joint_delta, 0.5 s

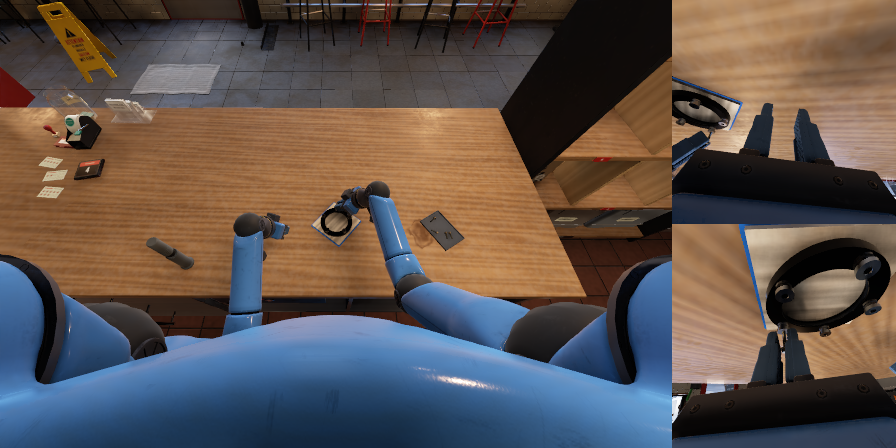R joints -11 16 75 28 -68 -54, 593 -14 53, 30 50 -81, -87 50 -1, 11. L joints 3 -7 110 11 -78 -23, 485 195 75, 43 -16 -89, 34 94 0, 28. Torso joints 699. Base. Head 0 62. Camera 95 0 846, 47 0 -88, 0 -100 0

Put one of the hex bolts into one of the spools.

R500501495501504498490 B500500500 E500500
